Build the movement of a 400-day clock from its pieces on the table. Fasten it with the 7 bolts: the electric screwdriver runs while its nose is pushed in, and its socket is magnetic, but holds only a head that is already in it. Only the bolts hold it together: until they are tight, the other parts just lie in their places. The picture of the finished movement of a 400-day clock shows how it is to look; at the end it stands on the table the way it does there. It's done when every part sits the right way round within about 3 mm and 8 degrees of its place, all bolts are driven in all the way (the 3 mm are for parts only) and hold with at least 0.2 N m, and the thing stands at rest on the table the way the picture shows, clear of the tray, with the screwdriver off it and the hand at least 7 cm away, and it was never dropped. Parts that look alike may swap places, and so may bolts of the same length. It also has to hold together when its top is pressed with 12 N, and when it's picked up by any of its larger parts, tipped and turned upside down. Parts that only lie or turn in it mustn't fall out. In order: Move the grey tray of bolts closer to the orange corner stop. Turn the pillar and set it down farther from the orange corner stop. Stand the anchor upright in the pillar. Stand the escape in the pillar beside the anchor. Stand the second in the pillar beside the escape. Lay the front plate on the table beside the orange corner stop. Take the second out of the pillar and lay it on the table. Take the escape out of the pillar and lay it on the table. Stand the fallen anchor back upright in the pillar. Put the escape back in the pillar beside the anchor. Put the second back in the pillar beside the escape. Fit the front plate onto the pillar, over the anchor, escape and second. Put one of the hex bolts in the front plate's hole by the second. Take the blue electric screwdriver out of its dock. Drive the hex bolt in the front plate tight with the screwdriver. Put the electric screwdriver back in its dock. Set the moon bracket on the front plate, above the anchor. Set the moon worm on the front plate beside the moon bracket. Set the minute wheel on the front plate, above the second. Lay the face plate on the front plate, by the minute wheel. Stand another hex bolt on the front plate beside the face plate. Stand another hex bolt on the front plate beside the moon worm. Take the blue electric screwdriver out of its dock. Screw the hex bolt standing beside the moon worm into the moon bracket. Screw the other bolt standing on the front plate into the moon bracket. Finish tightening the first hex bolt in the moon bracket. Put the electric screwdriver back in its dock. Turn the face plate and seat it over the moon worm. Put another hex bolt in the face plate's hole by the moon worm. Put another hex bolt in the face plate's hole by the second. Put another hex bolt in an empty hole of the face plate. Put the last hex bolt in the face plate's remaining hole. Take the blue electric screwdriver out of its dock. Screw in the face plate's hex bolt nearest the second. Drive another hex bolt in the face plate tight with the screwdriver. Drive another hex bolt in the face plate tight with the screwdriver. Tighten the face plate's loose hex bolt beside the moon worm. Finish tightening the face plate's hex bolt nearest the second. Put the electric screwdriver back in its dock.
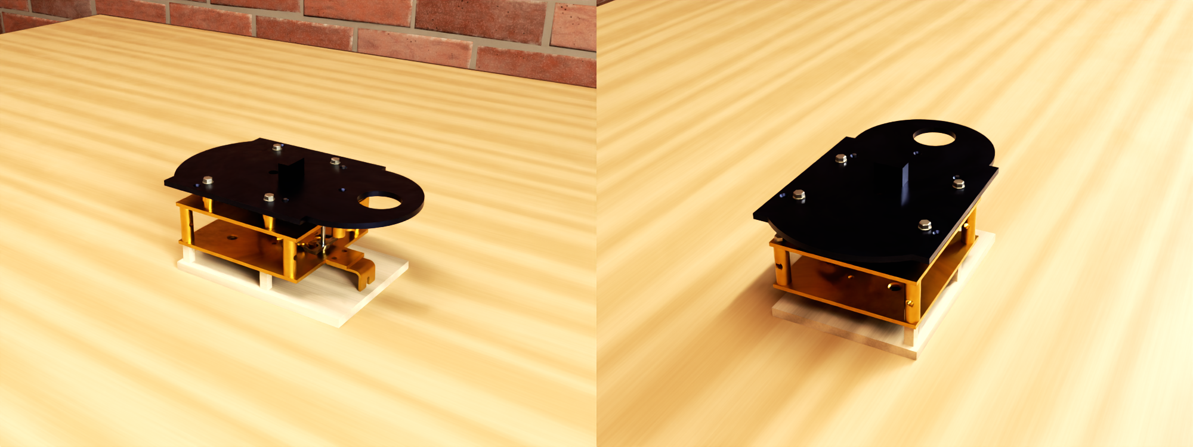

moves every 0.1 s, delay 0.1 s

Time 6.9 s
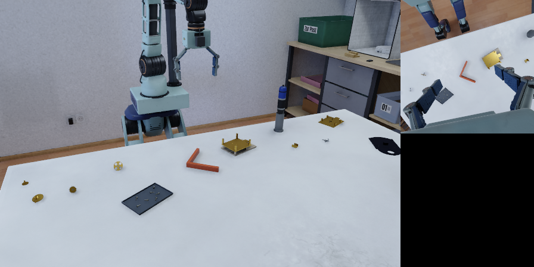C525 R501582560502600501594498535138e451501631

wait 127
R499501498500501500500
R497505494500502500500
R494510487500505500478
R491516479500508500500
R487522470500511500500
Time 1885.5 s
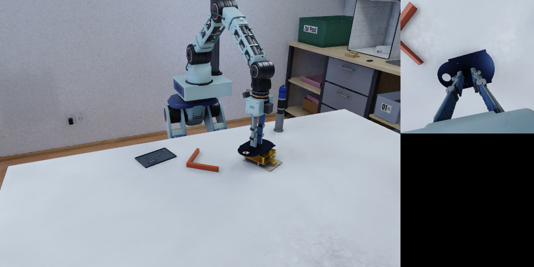C525 R559638534500600501569499572023e528525602

R500482500
R500485500
R500490500
R500495500
hold
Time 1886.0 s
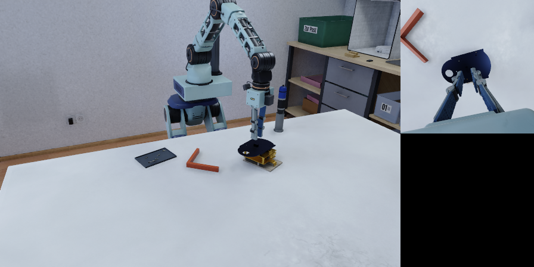C525 R559631534500600501569499572023e527522604

hold
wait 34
R498500501
R493499501500503500500
R485499501500506500506
R475498501500509500500
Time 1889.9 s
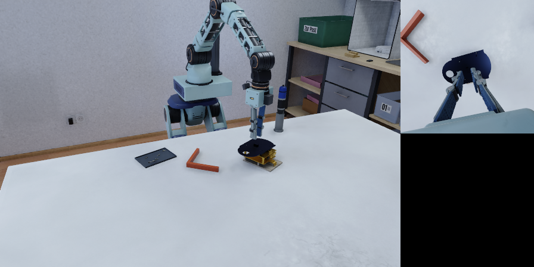C525 R557631534500600501571499571023e527522605

R465498502500513500500
R456498503500517500500
R449500504500519500500
R450501504500519500500
R449503504500519500500
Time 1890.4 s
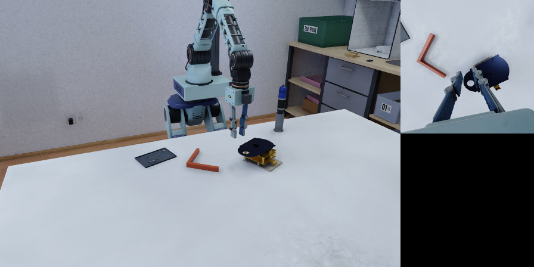C525 R538630535501600501587499550029e519516608

R450504503500519500500
R448505504500520500500
R449505504500519500500
R450505504500519500500
R449506503500519500500
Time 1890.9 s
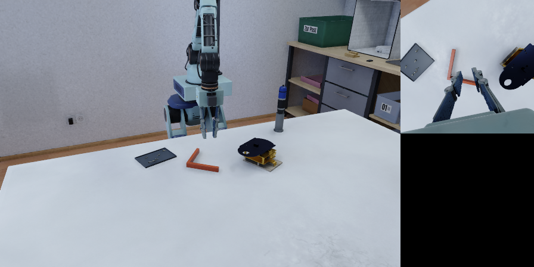C525 R510632537502600500599498515029e509513609

R450507503500519500500
R448508504501520501500
R449509503500519501500
R449510503500519500500
R448511503500519500500
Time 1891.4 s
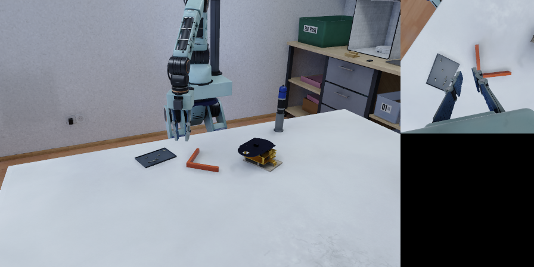C525 R483636538502600500598498479029e500515606

R451512503500518500500
R454513504500518500500
R458515504500516501500
R465518503499513501500
R477519502499509500500
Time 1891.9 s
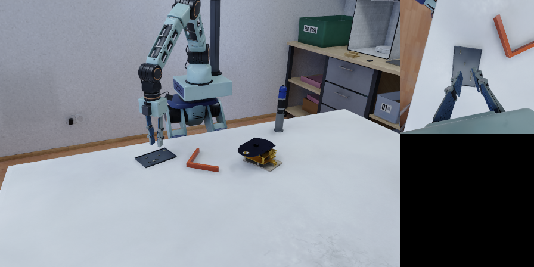C525 R457643540502600500585498447029e490521601

R486517501500505500500
R494512500500502501500
R499508500
hold
hold
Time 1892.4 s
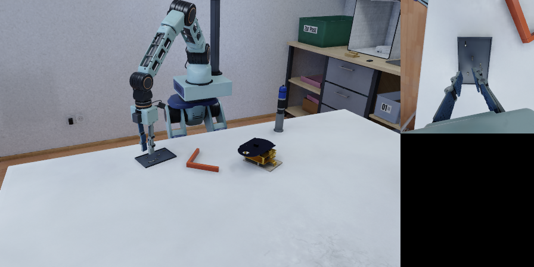C525 R449651540502600499580498439029e485527597

hold
hold
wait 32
R500501500500500500482
R500502500
R500504500500499500500
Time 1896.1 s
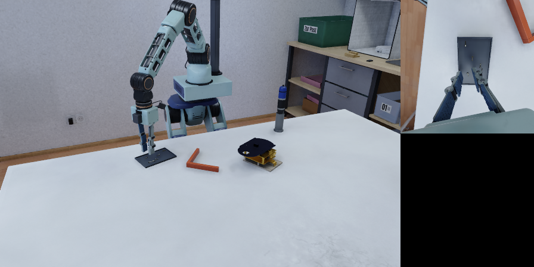C525 R450651540501600499580498440023e486526597

R499507500
R499510500500499500500
R499510500500499500500
R500509500500499500500
R500506500
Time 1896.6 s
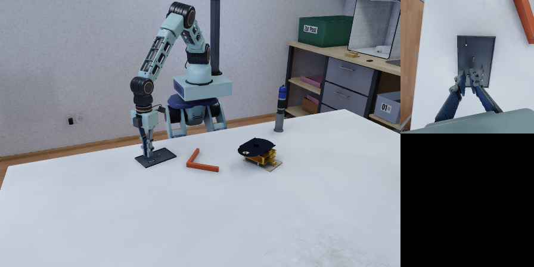C525 R449655540501600499581499441011e485529596

R500504501
R500502501
hold
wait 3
R500501500
R500503500
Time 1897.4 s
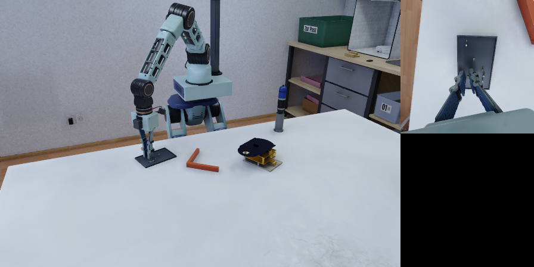C525 R449657540501600499581498441011e484530595

R500504500
R500500500
hold
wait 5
R500501500
hold
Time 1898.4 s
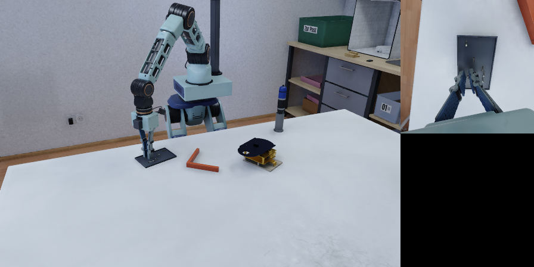C525 R449657540501600499581498441011e484530595

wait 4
R500501500500500500494
R500501500500500500494
R500501500500500500492
hold
hold
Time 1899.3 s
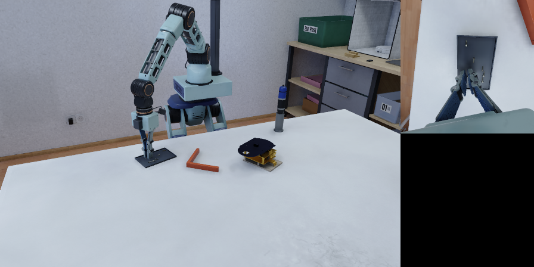C525 R449657540501600499581498441006e484530595

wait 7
R503498500500498501500
R508495499499495502500
R516489498497489504500
R525484497495482507500
R534479496494476510500
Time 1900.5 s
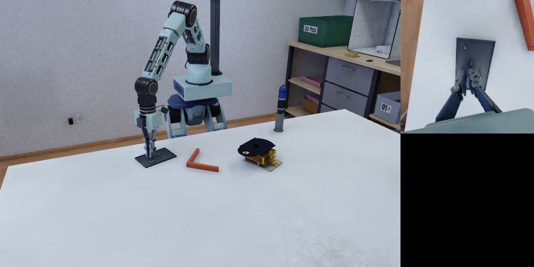C525 R453655540498600497586500449006e487526597

R541477496495472513500
R545477496496470515500
R546479495496469517500
R547480494497468518500
R547482494499469520500
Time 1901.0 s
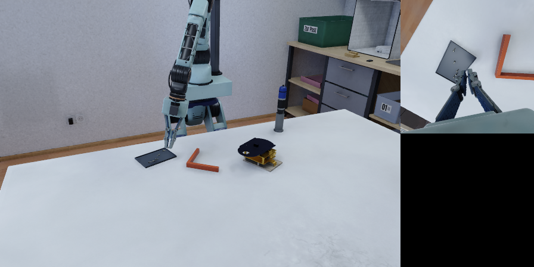C525 R475644539480596481598520498006e509514608

R546484495501471521500
R549484494501471522500
R548486494502472523500
R549488494504473525500
R547490495505475526500
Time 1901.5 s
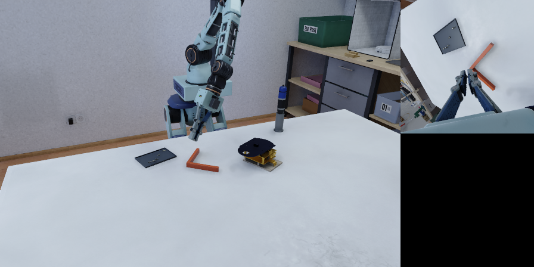C525 R500635537460584464569554548006e541515622

R546491495505476526500
R547492494507476527500
R547493493508477529500
R546495493509480529500
R547497494509481530500
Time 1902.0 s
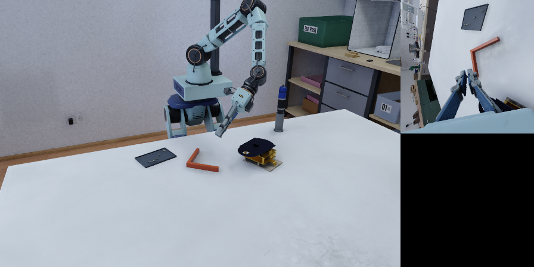C525 R525630534442564450509566575006e564527633

R545499494510483530500e526535507
R546500494512484531500
R545503494512486531500
R543506494512487531500
R539510495511490528500
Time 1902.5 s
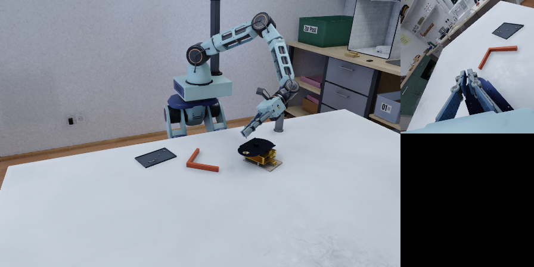C525 R548628531430541441456541580006e577546635

R532514495510493523500
R522517496507495517500
R513518497504497510500
R506515498
R501510499
